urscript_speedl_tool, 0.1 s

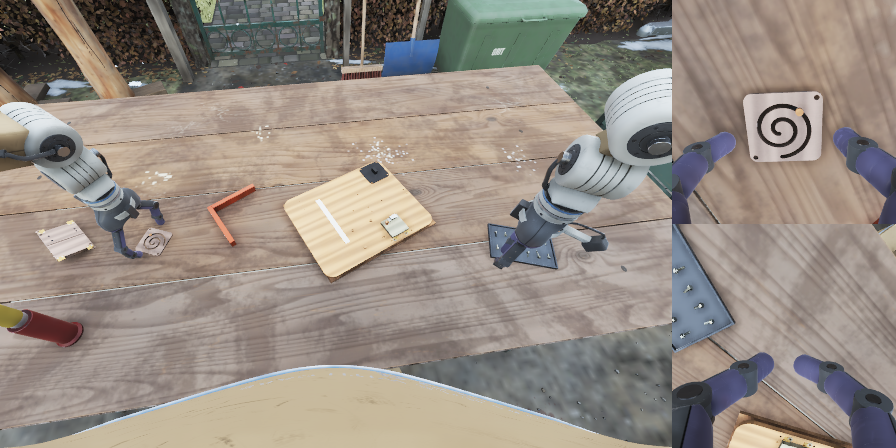R 325 492 248, 0 100 0, -64 0 -77, 14, tips 0 -16 146, 0 15 147. L -442 577 337, -4 100 3, 25 -2 97, 73, tips 0 45 146, 0 -45 147. Base. Head 0 57. Camera 608, 0 84 54, 100 0 0

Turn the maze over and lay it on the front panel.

speedl(in_tool([0.000, 0.000, 0.000, 0.00, 0.00, 0.00]), a=5) # right
rq_move(226) # right
set_thumb([0.000, 0.000, 0.000]) # right
set_index([0.000, 0.000, 0.000]) # right
speedl(in_tool([-0.005, -0.006, 0.032, 0.00, 0.00, 0.00]), a=5) # left
rq_move(106) # left
set_thumb([0.000, 0.000, 0.000]) # left
set_index([0.000, 0.000, 0.000]) # left
set_base([0.000, 0.000, 0.00])
set_head([0.00, 0.00])
